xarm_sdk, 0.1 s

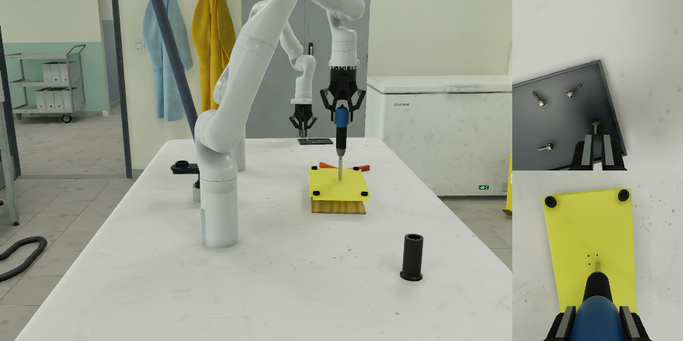R 406 -4 1020, 0 0 -100, 98 -18 0, 37. L 354 783 803, 0 0 -100, -98 22 0, 7. Camera 166 -1569 1303, -1 96 -28, 100 1 -1
right.set_servo_cartesian([406.2, -3.8, 1019.9, 179.9, 0.2, 79.8])
right.set_gripper_position(366)
left.set_servo_cartesian([354.0, 782.9, 803.3, -179.8, -0.1, -102.6])
left.set_gripper_position(67)

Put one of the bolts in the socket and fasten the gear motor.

right.set_servo_cartesian([406.0, -4.3, 1014.8, 180.1, 0.1, 79.8])
right.set_gripper_position(0)
left.set_gripper_position(78)
